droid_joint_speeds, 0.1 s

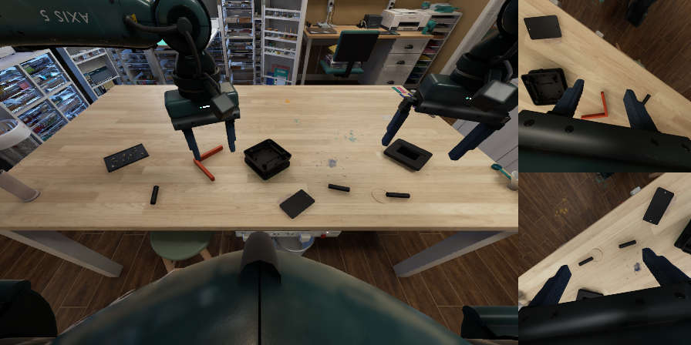R joints 95 68 -71 112 -79 111 -113, 389 -319 1040, 0 0 -100, 35 94 0, 110. L joints 119 32 -104 109 -66 85 -87, 398 94 1023, 0 0 -100, -34 94 0, 62. Torso joints 347. Base. Head 0 48. Camera 108 1 1273, 67 0 -74, 0 -100 0

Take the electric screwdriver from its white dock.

[0.00, 0.01, 0.00, 0.00, 0.00, 0.00, -0.01, 0.00, 0.00, -0.01, 0.00, 0.00, 0.00, 0.00, 0.01, 0.44, 0.000, -0.028, 0.028, 0.00, 0.00, 0.00]
